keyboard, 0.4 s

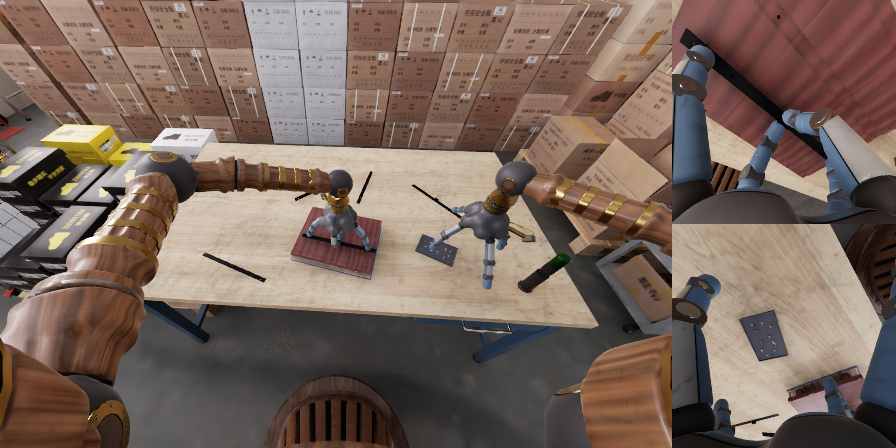R 428 660 454, 0 100 0, -100 0 0, 195, tips 0 -110 179, 146 0 158, 0 109 179, -146 0 158. L 7 755 546, 0 100 0, 27 0 96, 2, tips 0 11 179, 116 0 177, 0 -11 178, -115 0 177. Base. Head 0 50. Camera 828, 0 77 64, 100 0 0

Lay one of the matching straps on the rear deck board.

L> a2 f9 x2
